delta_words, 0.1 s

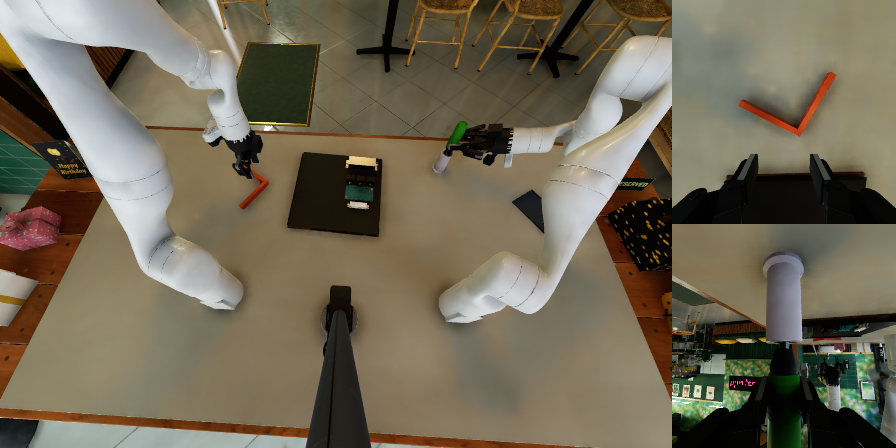R 391 666 626, -90 34 28, -30 -1 -95, 31. L -259 666 532, 0 100 0, 14 -1 99, 55. Camera 805, 0 89 45, 100 0 0

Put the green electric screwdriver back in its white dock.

R down 9 tipaway 0 close 30 L right 0 tipaway 0
